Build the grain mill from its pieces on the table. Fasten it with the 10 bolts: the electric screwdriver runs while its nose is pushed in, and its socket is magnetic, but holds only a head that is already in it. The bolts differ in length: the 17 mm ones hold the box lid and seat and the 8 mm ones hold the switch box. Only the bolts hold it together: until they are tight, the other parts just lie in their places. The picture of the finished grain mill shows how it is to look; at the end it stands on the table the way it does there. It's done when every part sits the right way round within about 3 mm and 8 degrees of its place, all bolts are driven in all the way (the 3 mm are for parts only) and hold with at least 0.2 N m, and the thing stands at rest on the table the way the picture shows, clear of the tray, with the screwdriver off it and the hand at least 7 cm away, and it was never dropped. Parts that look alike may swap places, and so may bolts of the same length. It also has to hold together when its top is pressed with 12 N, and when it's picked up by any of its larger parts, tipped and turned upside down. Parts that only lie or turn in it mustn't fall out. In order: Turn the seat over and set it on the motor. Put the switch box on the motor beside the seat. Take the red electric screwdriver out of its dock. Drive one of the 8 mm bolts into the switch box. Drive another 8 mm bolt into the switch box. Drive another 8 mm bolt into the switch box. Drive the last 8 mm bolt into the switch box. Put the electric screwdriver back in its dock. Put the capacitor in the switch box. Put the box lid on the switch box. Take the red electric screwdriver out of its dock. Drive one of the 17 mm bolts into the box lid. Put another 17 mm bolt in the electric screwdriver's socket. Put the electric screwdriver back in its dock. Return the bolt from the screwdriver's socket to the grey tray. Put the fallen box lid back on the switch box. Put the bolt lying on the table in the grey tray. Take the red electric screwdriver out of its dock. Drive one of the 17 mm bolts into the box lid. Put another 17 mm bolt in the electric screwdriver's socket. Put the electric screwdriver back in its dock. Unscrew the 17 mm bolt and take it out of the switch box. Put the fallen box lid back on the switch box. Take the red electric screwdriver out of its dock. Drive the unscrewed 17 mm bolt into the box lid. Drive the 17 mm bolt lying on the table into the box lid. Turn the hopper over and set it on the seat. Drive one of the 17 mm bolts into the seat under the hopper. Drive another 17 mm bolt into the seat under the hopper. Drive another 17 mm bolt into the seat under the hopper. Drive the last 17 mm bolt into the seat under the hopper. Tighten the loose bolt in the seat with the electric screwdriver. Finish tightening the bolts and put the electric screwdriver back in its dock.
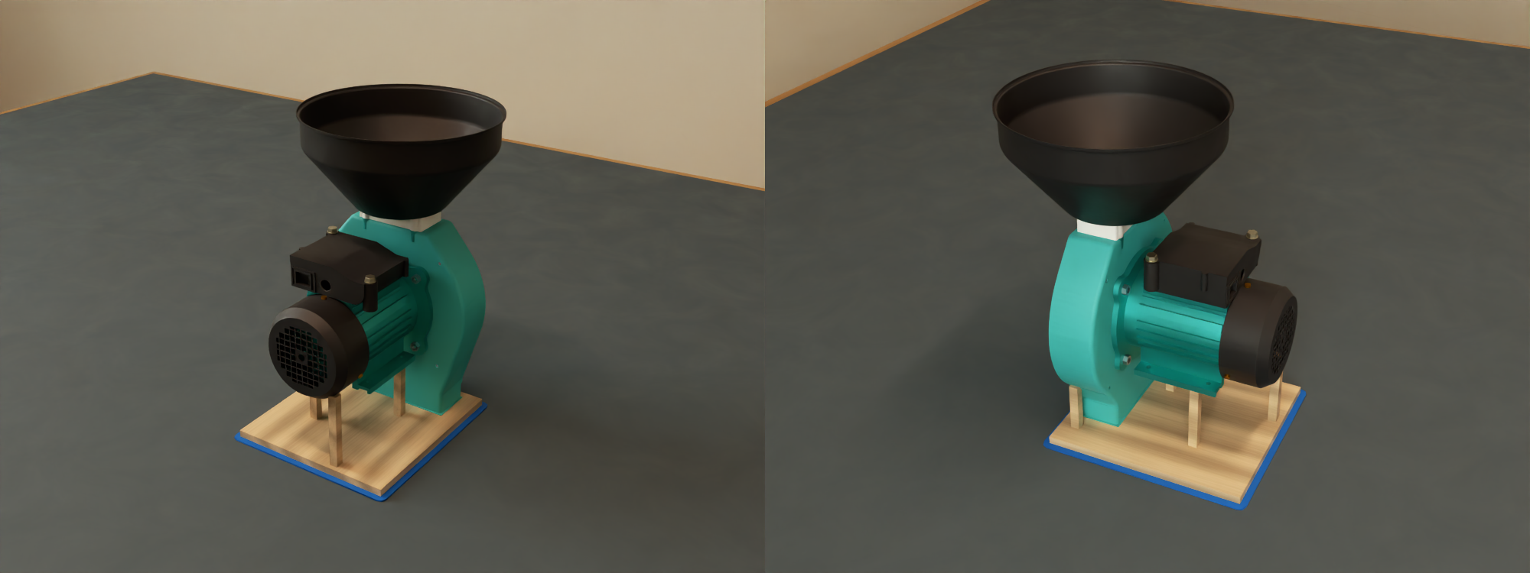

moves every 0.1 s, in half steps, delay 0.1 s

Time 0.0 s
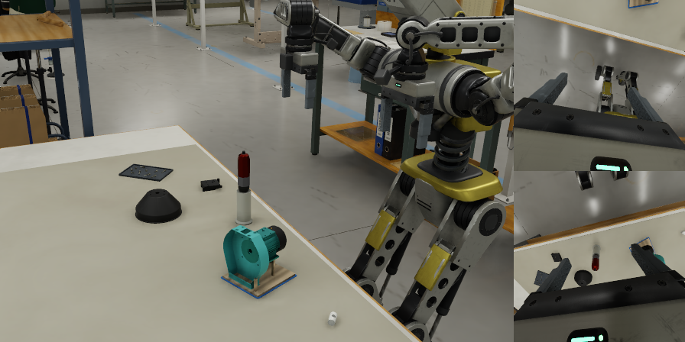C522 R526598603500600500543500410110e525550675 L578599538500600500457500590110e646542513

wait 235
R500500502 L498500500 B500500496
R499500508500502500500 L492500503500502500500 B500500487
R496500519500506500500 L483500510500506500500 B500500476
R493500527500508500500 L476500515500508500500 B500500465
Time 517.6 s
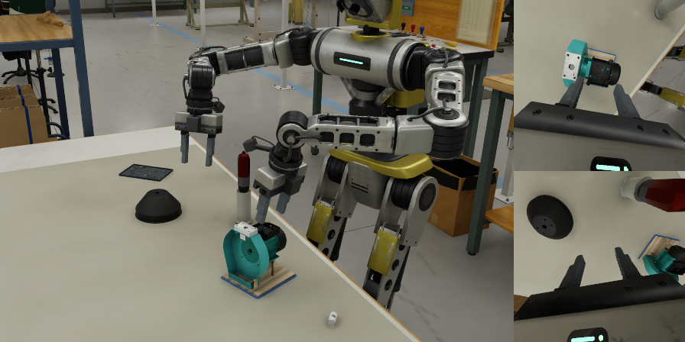C522 R463636593493598480595501470055e462590675 L509642531481596519568499573055e591588515

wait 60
R500498500 L500498500
hold
Re498514498
hold
Re496522496 Le500514496
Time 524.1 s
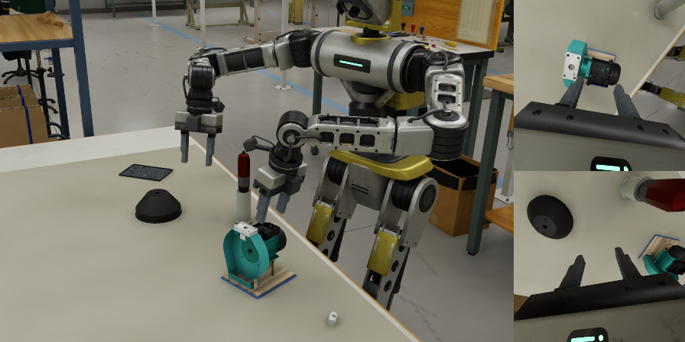C522 R463636593493598481595501470055e462592675 L509642531481596519568499573055e591590514

Re495524495 Le500516496
R500500500e495526495 Le500522496
Re495524495 Le498522496
Re495524493 Le498522498
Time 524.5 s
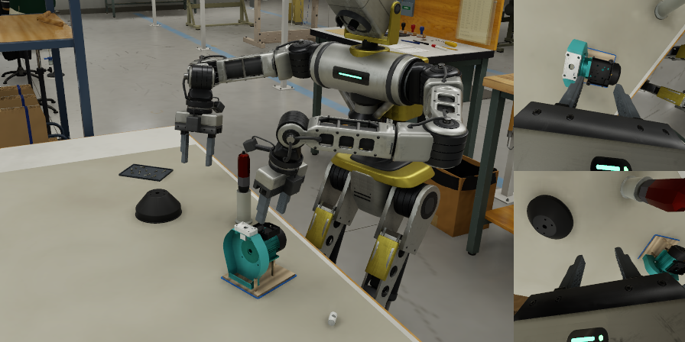C522 R463636592493598480595501470055e461597674 L509642531481596519568499573055e591594514

Re497524492 Le498522498
Re497524492 Le496522498
Re497524492 Le496522500
Re497524492 Le496522500
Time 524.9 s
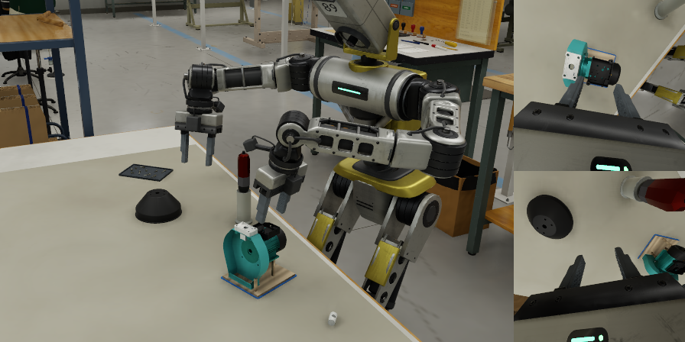C522 R463636592493598480595501470055e461603672 L509642531481596519568499573055e590599514

hold
Re499518494 Le496518500
R500502500
Re499516494 L500504500e498516500
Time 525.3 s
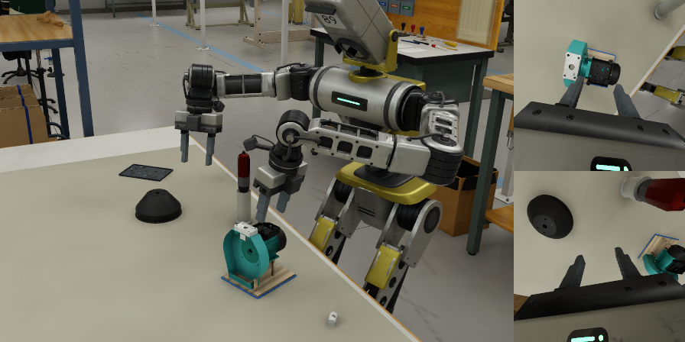C522 R462636593493598481595501470055e460607671 L509642531481596519568499573055e590603514

hold
hold
hold
hold
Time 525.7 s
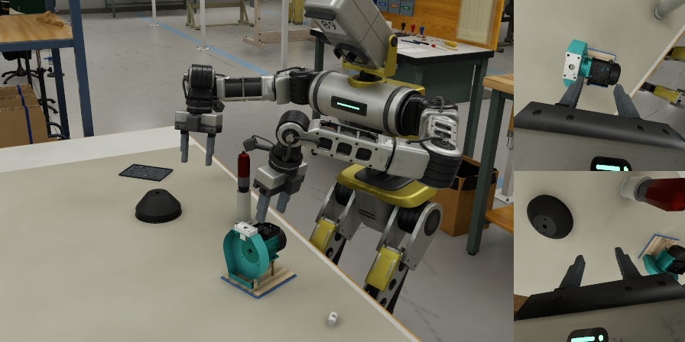C522 R462636592493598480595501470055e460608671 L509641531481596519568499573055e589603514

hold
hold
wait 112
R496502504 L500500504
R491504511502500498500 L497498512502502500500
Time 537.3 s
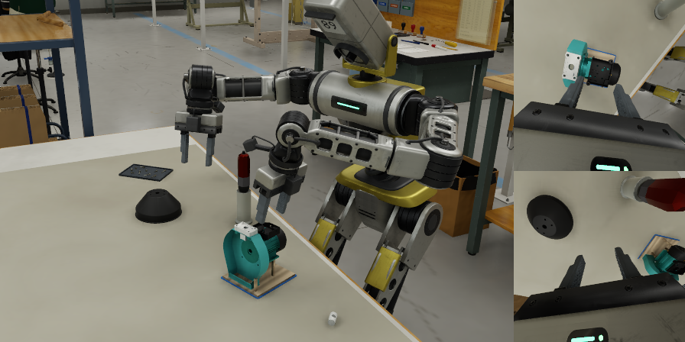C522 R462636593493598481595501470055e460608671 L509642531481596519568499573055e589604514

R483510524502500498494 L495496527502504502500
R471516542502500500500 L491496543504504504500
R460520555504500500494 L487494560505506505500
R453524566506500497500 L485492574507508505500
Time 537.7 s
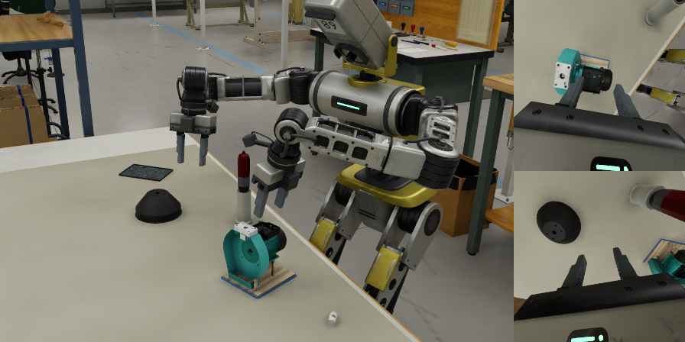C522 R456640601494598483595500470043e461609679 L507641540480595522571499570055e587604514

R450528572506500497494 L483490581507510505500
R448530575 L482490585507510505500
R448530573504502500494 L482492585507510505500e469498512
R448530573506502499500e518496548 L482492583509510507500
